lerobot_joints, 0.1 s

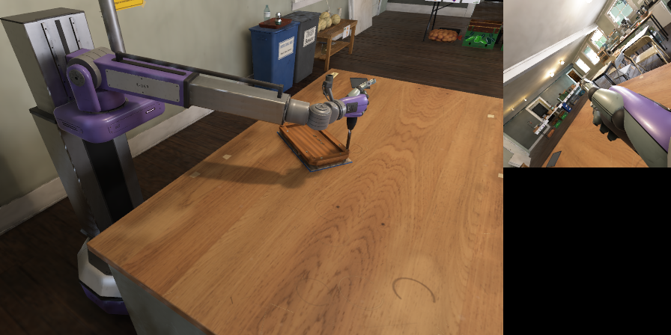R joints -19 83 289 94 -54 -12, 806 479 243, -34 94 -5, 94 34 4, 0, tips 66 95 79, 22 34 69, 5 33 73, -11 31 73, -28 43 76. Torso joints 595. Base. Camera 1123 -619 698, -47 67 -58, 83 56 -2
{"j1.pos": -19.3, "j2.pos": 82.6, "j3.pos": 288.6, "j4.pos": 94.1, "j5.pos": -54.0, "j6.pos": -11.9, "grip.pos": 0, "thumb_x.pos": 65.8, "thumb_y.pos": 94.7, "thumb_z.pos": 79.2, "index_x.pos": 21.8, "index_y.pos": 34.2, "index_z.pos": 69.2, "middle_x.pos": 4.9, "middle_y.pos": 33.5, "middle_z.pos": 72.7, "ring_x.pos": -10.9, "ring_y.pos": 31.3, "ring_z.pos": 73.0, "little_x.pos": -28.4, "little_y.pos": 43.0, "little_z.pos": 76.2, "t1.pos": 595.0, "forward.pos": 0.0, "left.pos": 0.0, "turn_left.pos": 0.0}

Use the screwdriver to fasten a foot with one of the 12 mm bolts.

{"j1.pos": -19.2, "j2.pos": 82.7, "j3.pos": 288.9, "j4.pos": 94.0, "j5.pos": -54.0, "j6.pos": -11.7, "grip.pos": 0, "thumb_x.pos": 64.5, "thumb_y.pos": 95.4, "thumb_z.pos": 79.3, "index_x.pos": 21.8, "index_y.pos": 35.3, "index_z.pos": 65.9, "middle_x.pos": 5.0, "middle_y.pos": 34.0, "middle_z.pos": 67.4, "ring_x.pos": -11.0, "ring_y.pos": 31.4, "ring_z.pos": 68.1, "little_x.pos": -28.4, "little_y.pos": 43.0, "little_z.pos": 75.5, "t1.pos": 595.0, "forward.pos": 0.0, "left.pos": -0.1, "turn_left.pos": 0.0}
